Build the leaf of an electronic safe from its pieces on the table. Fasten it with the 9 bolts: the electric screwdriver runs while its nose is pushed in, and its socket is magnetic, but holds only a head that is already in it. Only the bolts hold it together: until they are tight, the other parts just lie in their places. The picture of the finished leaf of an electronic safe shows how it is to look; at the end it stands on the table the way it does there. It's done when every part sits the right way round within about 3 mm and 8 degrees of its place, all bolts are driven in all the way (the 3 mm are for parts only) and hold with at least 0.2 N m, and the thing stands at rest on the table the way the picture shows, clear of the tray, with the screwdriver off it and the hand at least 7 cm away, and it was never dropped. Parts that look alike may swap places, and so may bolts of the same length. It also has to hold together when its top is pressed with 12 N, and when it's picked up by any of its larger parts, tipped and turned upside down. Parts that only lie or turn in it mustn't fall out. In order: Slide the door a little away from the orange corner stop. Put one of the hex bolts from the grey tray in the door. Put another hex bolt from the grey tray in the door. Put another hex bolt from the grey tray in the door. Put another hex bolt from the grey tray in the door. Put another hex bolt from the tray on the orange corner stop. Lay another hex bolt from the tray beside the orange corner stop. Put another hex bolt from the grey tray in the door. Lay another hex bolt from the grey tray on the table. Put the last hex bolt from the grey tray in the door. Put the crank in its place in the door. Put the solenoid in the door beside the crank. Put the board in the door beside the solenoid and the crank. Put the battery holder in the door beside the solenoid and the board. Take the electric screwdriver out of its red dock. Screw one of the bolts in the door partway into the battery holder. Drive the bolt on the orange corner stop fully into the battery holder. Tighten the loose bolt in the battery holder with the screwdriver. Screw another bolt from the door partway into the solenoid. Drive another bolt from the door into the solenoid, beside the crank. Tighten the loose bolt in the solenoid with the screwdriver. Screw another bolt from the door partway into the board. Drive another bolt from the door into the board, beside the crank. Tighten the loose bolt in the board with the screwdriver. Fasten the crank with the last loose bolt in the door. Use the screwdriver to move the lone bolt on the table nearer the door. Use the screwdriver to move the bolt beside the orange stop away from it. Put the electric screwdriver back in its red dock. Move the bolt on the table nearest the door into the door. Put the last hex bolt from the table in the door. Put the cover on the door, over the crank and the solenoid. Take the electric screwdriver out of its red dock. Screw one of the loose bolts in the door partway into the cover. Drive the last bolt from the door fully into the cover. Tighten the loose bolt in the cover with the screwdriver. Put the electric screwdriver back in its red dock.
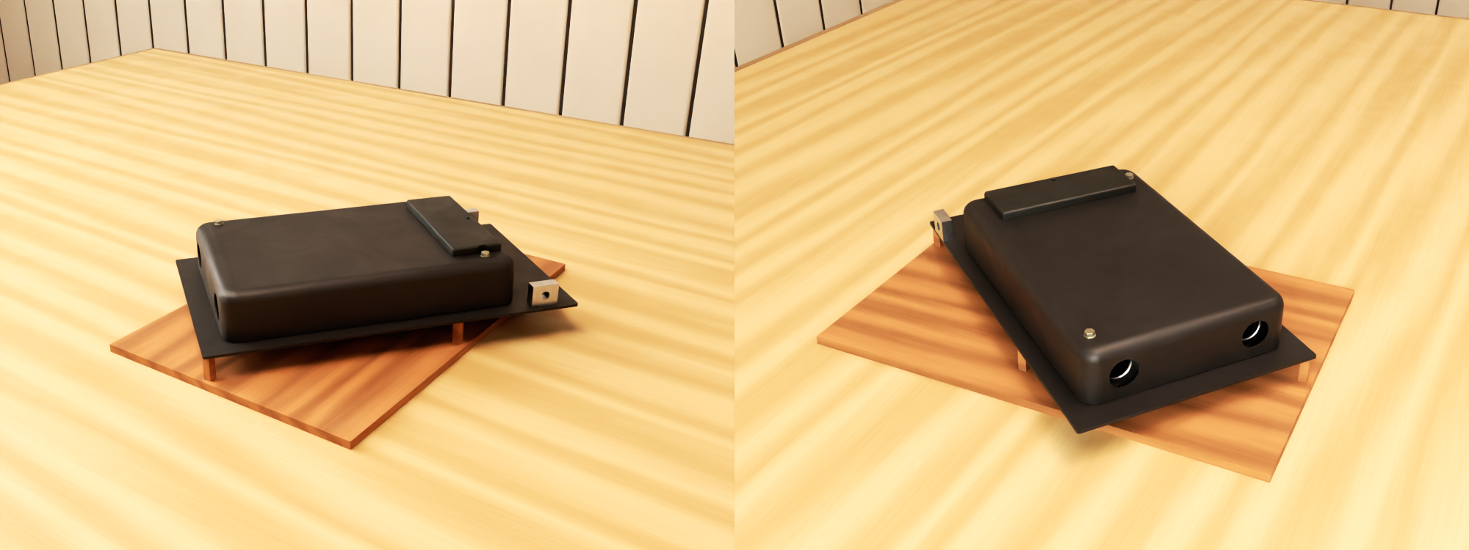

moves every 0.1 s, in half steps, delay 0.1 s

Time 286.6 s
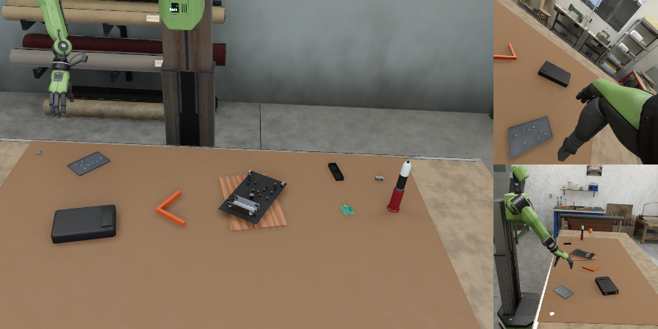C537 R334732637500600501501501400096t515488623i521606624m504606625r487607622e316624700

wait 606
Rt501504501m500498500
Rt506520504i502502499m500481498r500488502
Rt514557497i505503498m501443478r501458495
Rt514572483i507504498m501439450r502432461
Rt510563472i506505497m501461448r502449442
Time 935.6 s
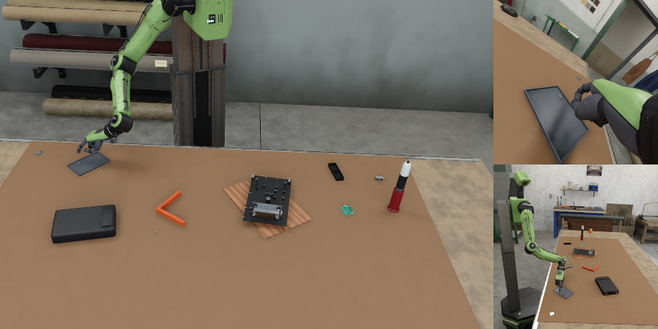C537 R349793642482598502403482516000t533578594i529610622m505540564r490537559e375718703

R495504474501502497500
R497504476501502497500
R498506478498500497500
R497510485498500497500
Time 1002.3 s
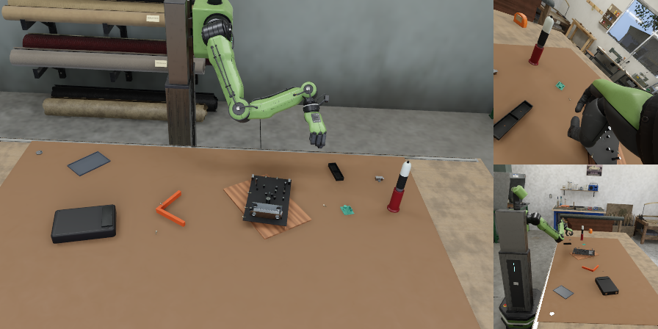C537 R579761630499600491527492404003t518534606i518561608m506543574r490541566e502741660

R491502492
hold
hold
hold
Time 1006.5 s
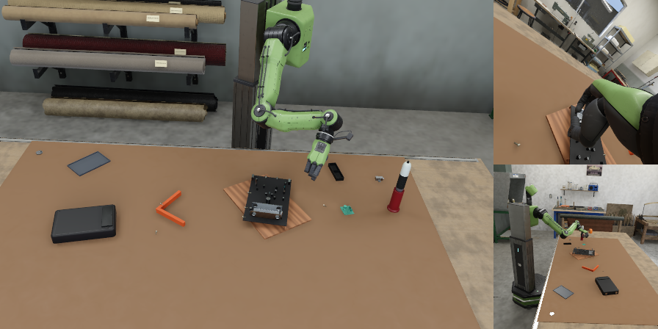C537 R573763581487599490463486408003t518534606i518561608m506543574r490541566e526737647

R554494514504484494500
R538496511504490496500
R520500505502494498500
R508500502
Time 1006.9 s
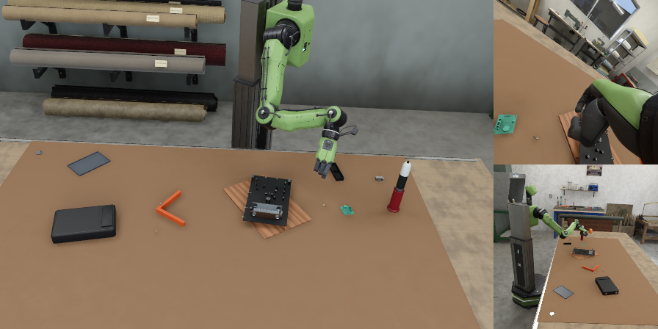C537 R582762584492599492472490404003t518534606i518561608m506543574r490541566e531740648

hold
hold
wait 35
R500504500
R500516500e500516500
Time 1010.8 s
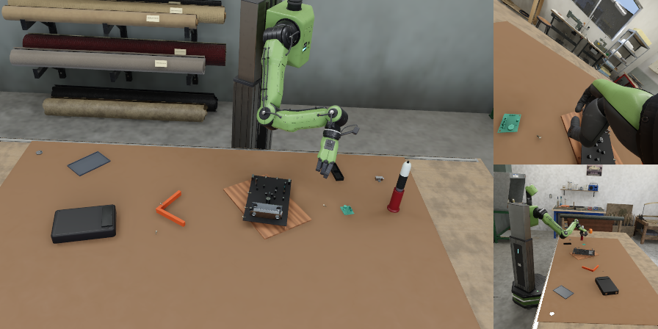C537 R583762584493599492473491404003t518534606i518561608m506543574r490541566e532740648

R500532500e500534500
R500546500e502550500
R502550500e502552500
R502548502e502550500
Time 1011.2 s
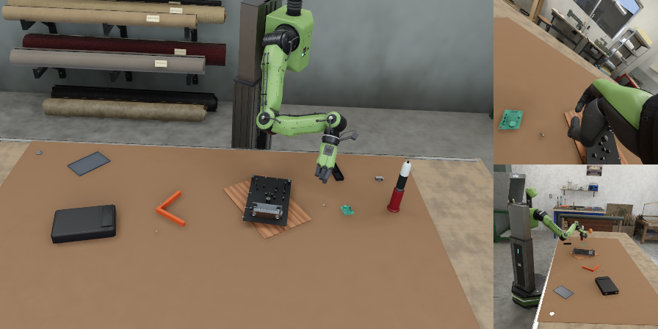C537 R583769584493599492473491404003t518534606i518561608m506543574r490541566e532746649

R500536502e500540498
R500518500
hold
hold
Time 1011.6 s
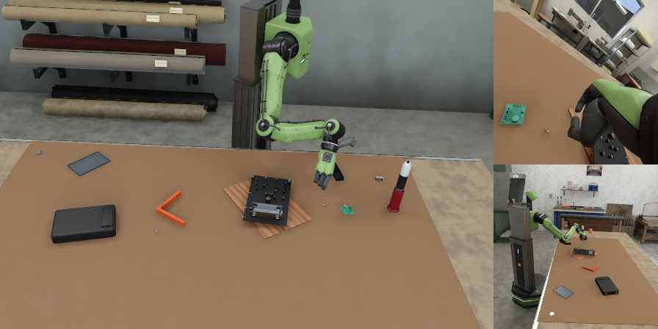C537 R583775584493599492473491404003t518534606i518561608m506543574r490541566e532754648

hold
hold
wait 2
R502514502500498500500
R504536504502498498500
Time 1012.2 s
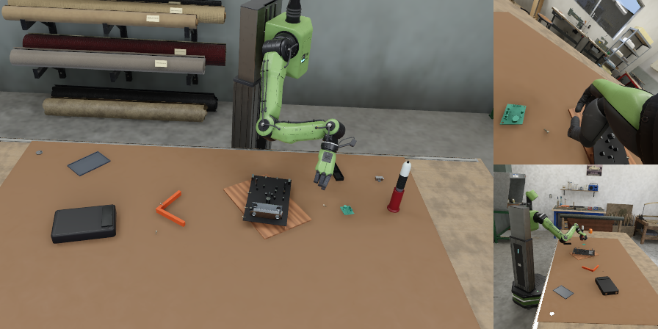C537 R583775584493599492473491404003t518534606i518561608m506543574r490541566e532753649

R504554506502498498500
R504558504502496496500
R504552504502496496500
R502542504
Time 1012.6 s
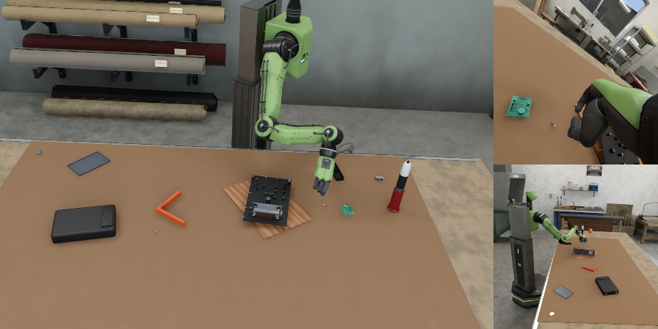C537 R584785585495600494475493403003t518534606i518561608m506543574r490541566e531756651

R502526504502500498500
hold
R502504500
R500500500
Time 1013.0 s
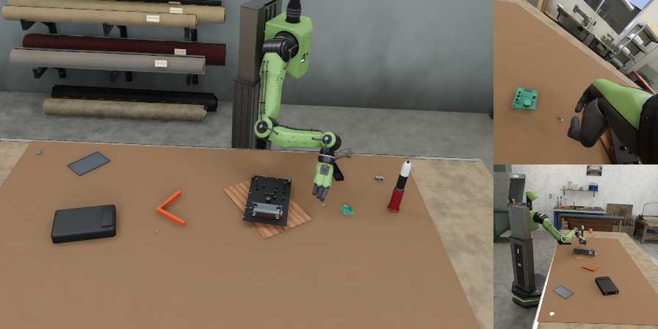C537 R584791586496600495476494403003t518534606i518561608m506543574r490541566e530758653

hold
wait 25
R502502500
R508512498500498498500
R512524494502496498500
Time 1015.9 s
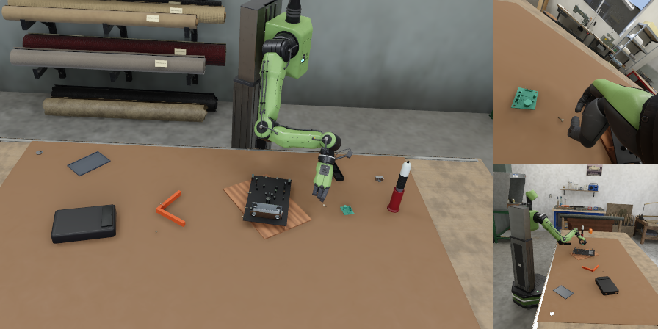C537 R585791586496600495476495403003t518534606i518561608m506543574r490541566e530758653

R514530494502494498500
R514528494502494496500
R510524496
R504520496502500498500
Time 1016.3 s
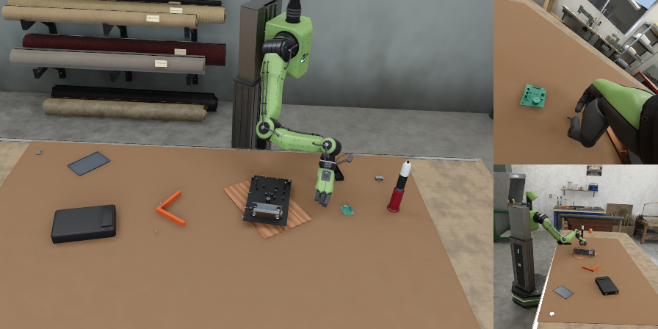C537 R587797585499600497479497402003t518534606i518561608m506543574r490541566e532760655

R500516498
R500512498
R500510500500500498500
R500506502
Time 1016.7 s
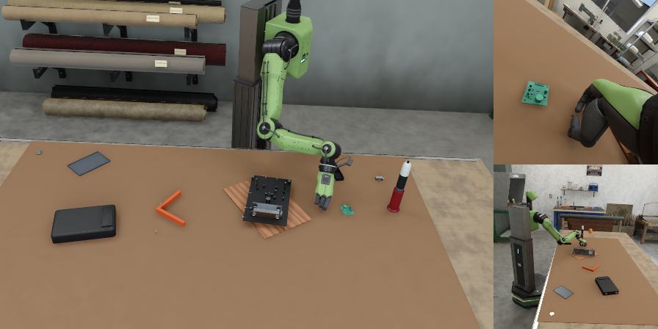C537 R588800584500600498479498402003t518534606i518561608m506543574r490541566e533760655

R500504502
hold
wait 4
R500500500500498500500
R500502500
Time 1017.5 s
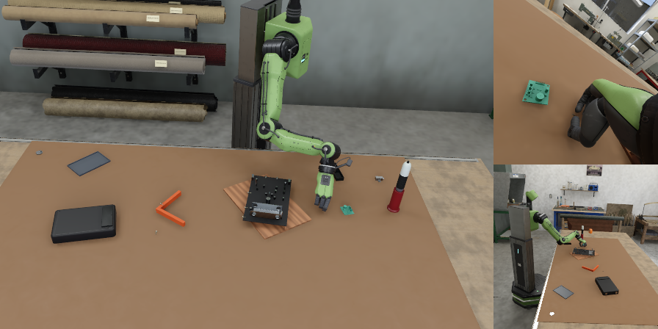C537 R588801584500600498479498402003t518534606i518561608m506543574r490541566e533761656

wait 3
Ri500499500
hold
Rt499504501i500495500
hold
Ri501495500
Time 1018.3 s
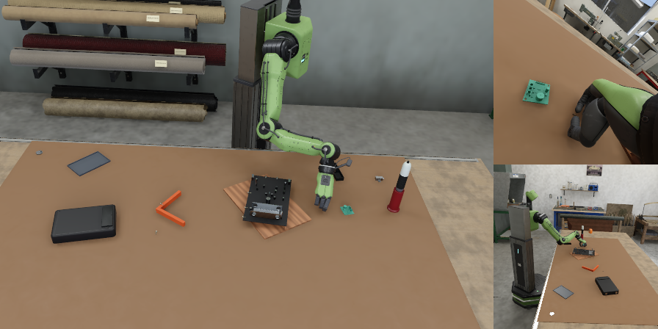C537 R588801584500600498480498402002t518535606i518559608m506543574r490541566e533761656

Rt500502500i500495500
Ri500495500
Rt500502500
Rt500500499i500499499
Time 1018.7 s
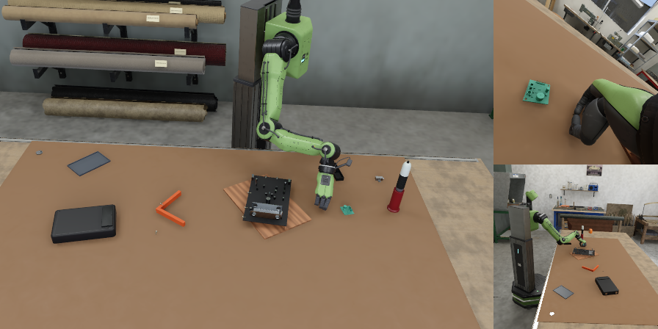C537 R588801584500600498480498402000t517538607i519553608m506543574r490541566e533761656

Rt501502498i501498498m500500498r500500499
Ri501497498m500500497r500500497
Rt501503498i501496498m500500497
Rt500503499i500497499m500500497r500500497
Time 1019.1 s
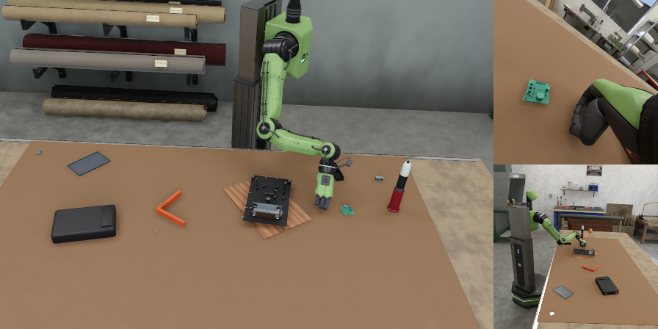C537 R588801584500600498480498402000t518539606i520552607m506543572r490541564e533761656

Rm500500497r500500497
Ri500496498m500500497
Rr500501498
Rm500501498
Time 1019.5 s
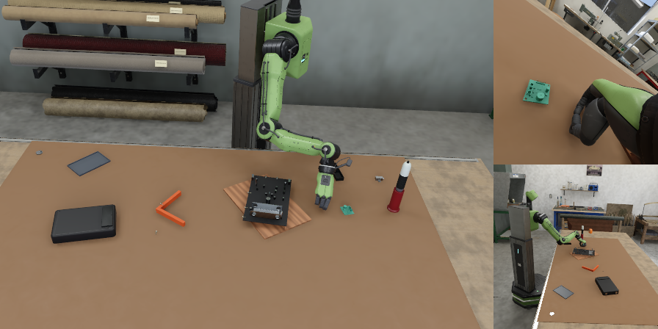C537 R588801584500600498480498402000t518539606i519552608m506543569r490541561e533761656

Rm500501499
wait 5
R500496500
R500492500498500500500
R500486500
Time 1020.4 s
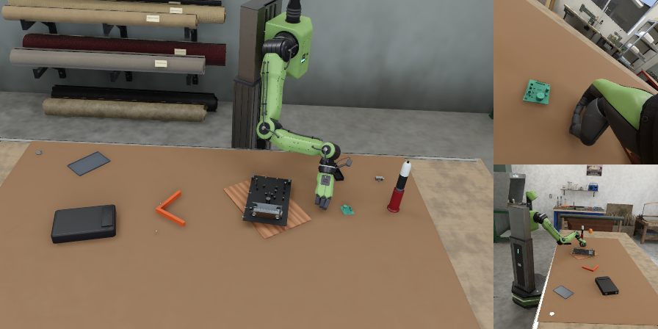C537 R588801584500600498480498402000t518539606i519552608m506544567r490542559e533761656

R500484500
R500480502500500502500
R500474502500500502500
R500468502498502502500
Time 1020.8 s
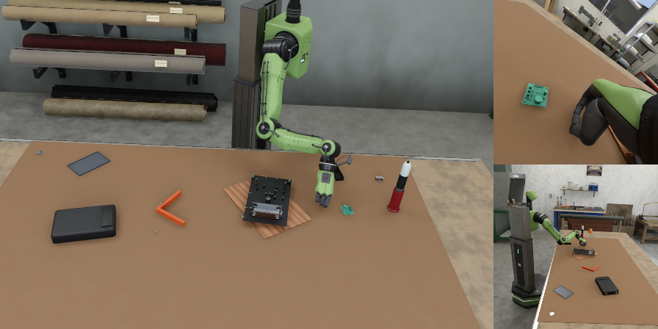C537 R588798584499600497480497402000t518539606i519552608m506544567r490542559e533760655

R498464502498502502500
R500476502
R500490500
hold
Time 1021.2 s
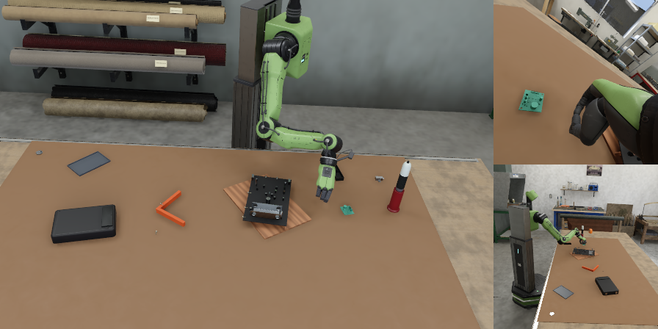C537 R588792585498600495479495402000t518539606i519552608m506544567r490542559e533759653

hold
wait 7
R500494500
R500484500e500486500
R500470500e500470500
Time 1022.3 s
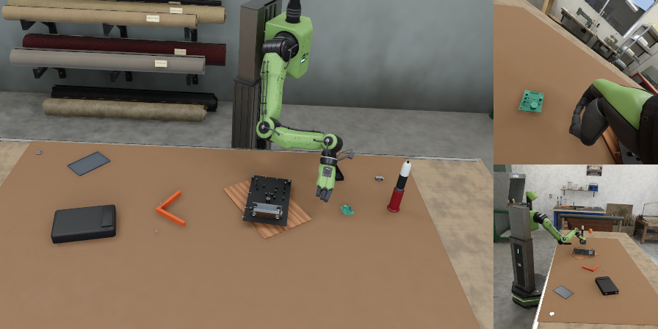C537 R587792585498600495479495402000t518539606i519552608m506544567r490542559e533759653

R500458502e500456500
R500448502e500448500
R500440500e500440500
R500432500e500430500
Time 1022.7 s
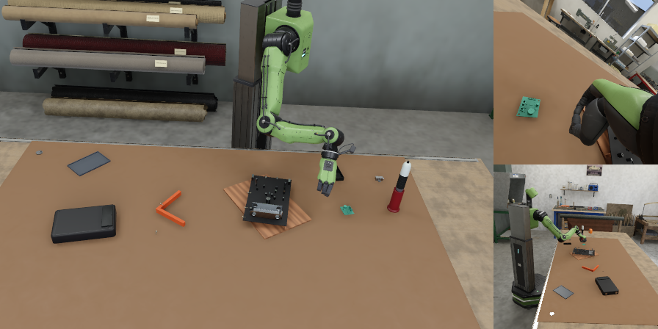C537 R588783585498600495479495402000t518539606i519552608m506544567r490542559e533751653

R500428500e498422502
R500426500e498414504
R498430500e498410508
R500436500e496408510
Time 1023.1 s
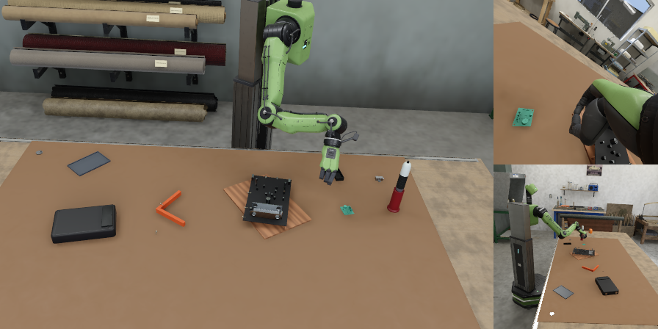C537 R588767584497600494479494403000t518539606i519552608m506544567r490542559e533737652

R500444502e496408512
R500454502e496414514
R498466502e493424516
R498480500e494440514
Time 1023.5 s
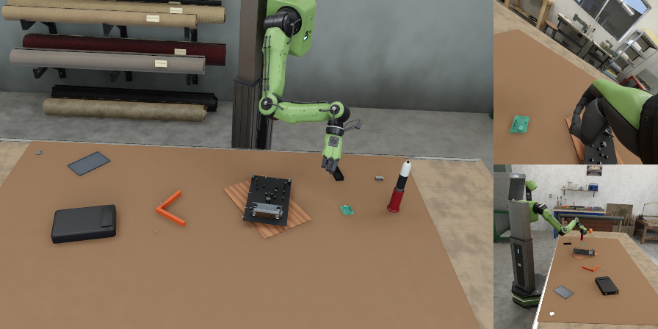C537 R588757585497600494478494403000t518539606i519552608m506544567r490542559e533729652

Re496458512
hold
hold
hold
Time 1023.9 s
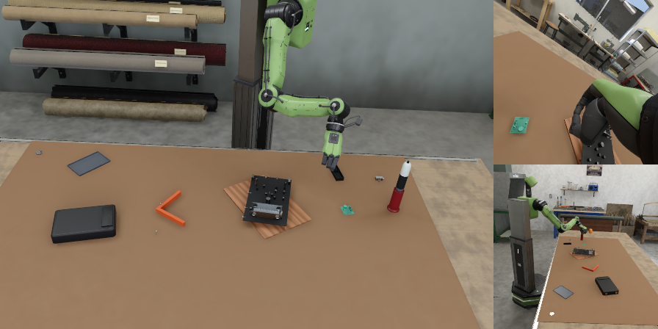C537 R587754585498600495479495402000t518539606i519552608m506544567r490542559e533722653

hold
hold
hold
R486510494496502500500
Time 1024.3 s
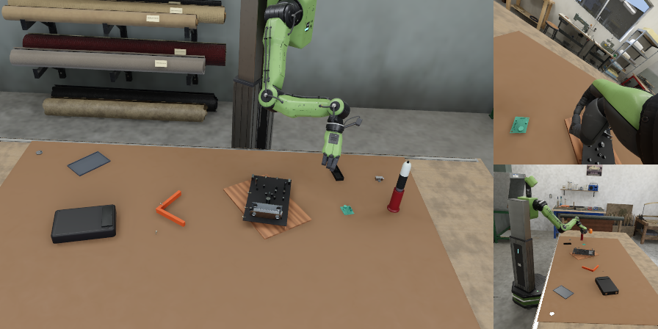C537 R587754585498600495479495402000t518539606i519552608m506544567r490542559e533722653

R468524485492504498500
R449538474488504496500
R433546468486504496500
R423546463484504493500i501496497
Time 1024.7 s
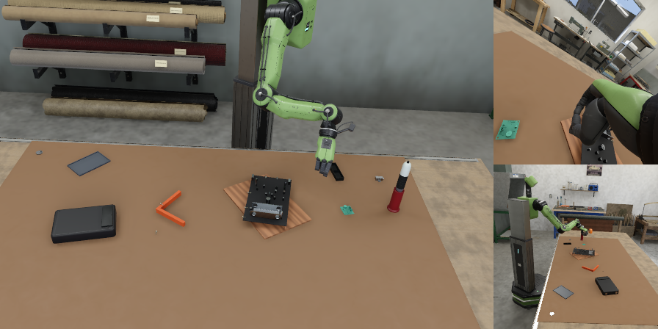C537 R578761579499599488476488404000t518539606i519551608m506544567r490542559e523721654

R421542463482504491500t500504499i501495497m500500499r500500499
R417540465484500489500t500505498i501494496m500500498r500501498
R413540467484498489500
R407536469486496488500m500501498r500501498
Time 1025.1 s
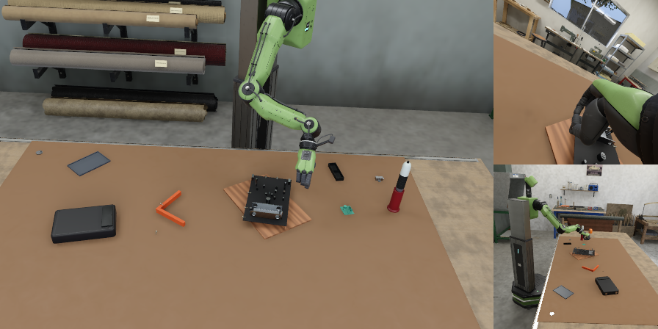C537 R561770572505597476474478406000t518539606i519551608m506544565r490543558e508716654

R405530473488492486500m500501498
R401528479492490486500
R398526485499486484500m500500499r500500499
R404522495505484482500
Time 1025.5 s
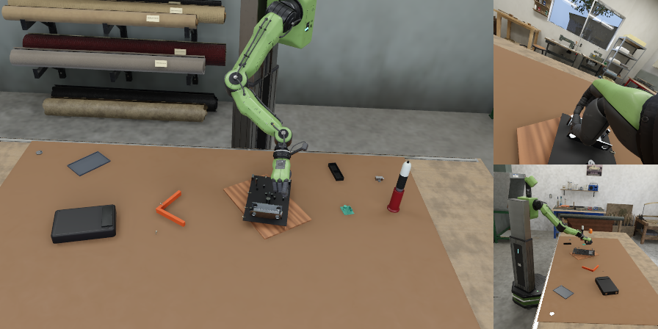C537 R544776567515594471477475406000t517539606i519551608m506545563r490543557e497708654

R412514503511484482500
R422508513517484483500
R429502524523484483500
R437496532529484485500
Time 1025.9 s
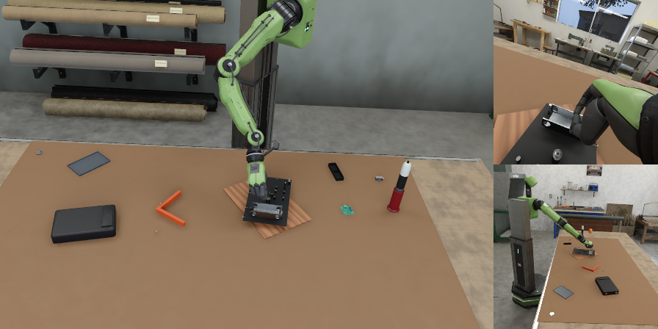C537 R527778568530594482486485402000t517539606i519551608m506545563r490543556e487693652

R447494536532486487500
R451496540532490489500
R455500541532496493500
R465514533516500497500
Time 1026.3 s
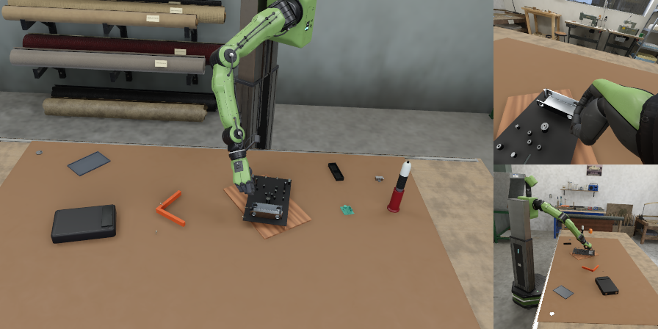C537 R516778577540592505494508401000t517539606i519551608m506545563r490543556e485681648

R477534519496506500500
R492546514484510501500
R502542510486508504500
R508528508492504504500
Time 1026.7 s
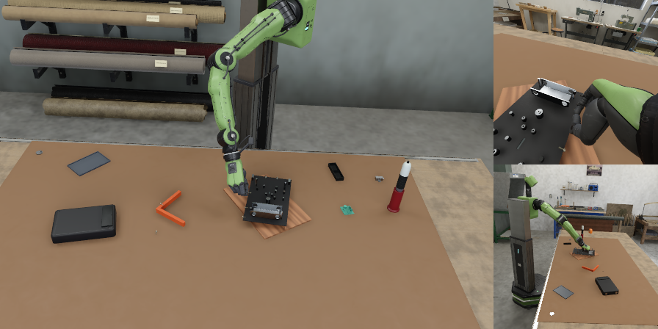C537 R512785581540592502490506401000t517539606i519551608m506545563r490543556e482685652

R506512502496502502500
Rt500503499i501496497
Rm500499502r500499502
hold
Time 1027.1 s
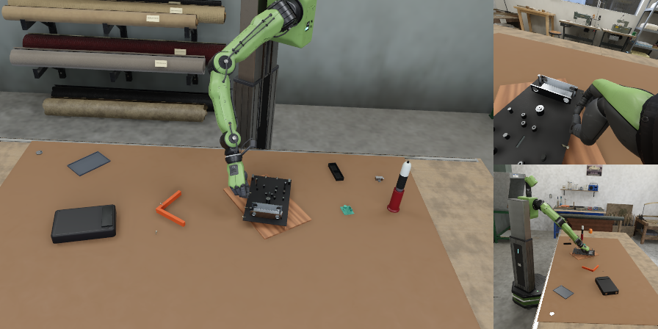C537 R513787581539592499488504401000t517539606i519551608m506545563r490543556e482690655

R500500500m500499503r500499503
hold
hold
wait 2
Rm500500501
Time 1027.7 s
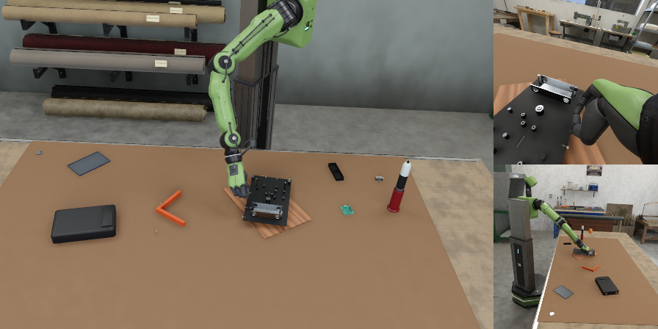C537 R513787581539592499488504401000t517539606i519551608m506544567r490542559e482690655

hold
hold
hold
hold
hold
hold
hold
hold
hold
hold
hold
hold
hold
hold
hold
hold
hold
hold
hold
Rt500502499
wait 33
R500506498498502500500
R500516498494502500500
R498522498494502498500
R500524498494500498500
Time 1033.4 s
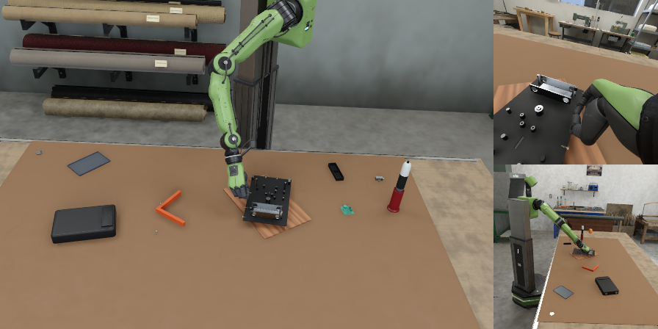C537 R512789581539592497487502401000t517539606i519551608m506544567r490542559e482693656

R500520500
R502516500496500500500
R502510500
R500510500t501502499
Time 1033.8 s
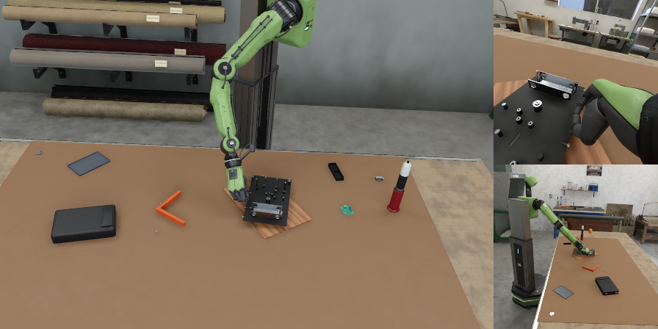C537 R513793580540591494488499401000t517539606i519551608m506544567r490542559e484700660

hold
hold
hold
Rt500503499i501495497m500500499
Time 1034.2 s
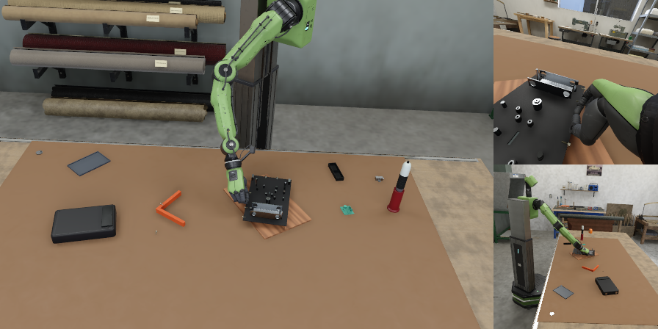C537 R512794580540591493487498401000t518539606i519551607m506544567r490542559e484701660

Rt500504499r500500499
Rt500505498i501494496m500501498r500501498
Rm500501498
Rm500501498r500501498
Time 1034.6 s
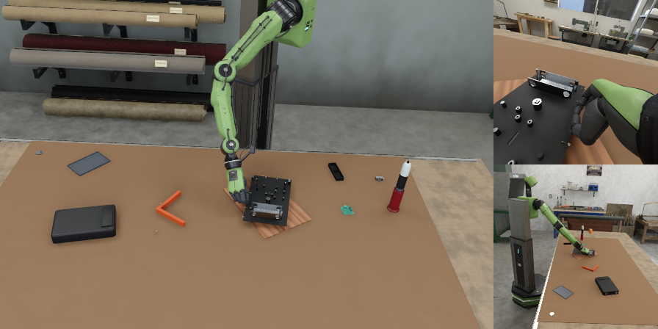C537 R512794580540591493487498401000t518539606i519551608m506544566r490542558e484701660

R500500500500500500500m500500498
R500502500m500500498
hold
R500502500
